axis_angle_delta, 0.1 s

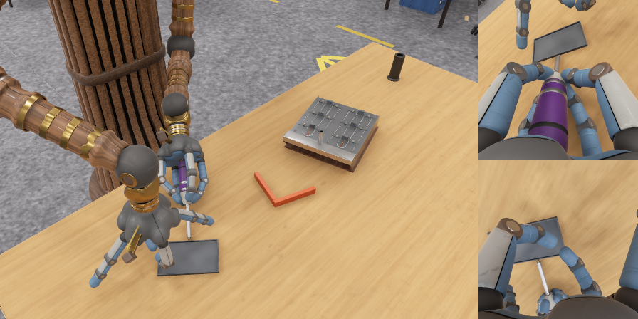R 724 -412 816, 0 0 -100, -99 15 0, 13, tips 0 -16 163, 146 0 158, 0 16 163, -146 0 157. L 626 -250 808, 75 -50 -43, -39 -86 33, 18, tips 0 19 176, 23 0 177, 1 -18 176, -16 0 177. Base. Camera 1260 -660 1630, -53 51 -68, 69 72 0

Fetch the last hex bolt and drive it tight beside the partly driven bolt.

right position: 0.0 0.0 0.0; gripper: 1.3; thumb: 0.0 0.0 0.0; index: -0.1 0.0 0.0; middle: 0.0 0.0 0.0; ring: -0.1 0.0 -0.1
left position: 0.0 0.0 0.0; rotation: 0.76 -0.52 -0.39 3.9; gripper: 0.3; thumb: 0.3 -1.5 -0.9; index: -3.7 0.0 -2.6; middle: 0.8 2.4 -1.7; ring: 1.0 -0.1 -0.5
base: 0.0 0.0 0.0
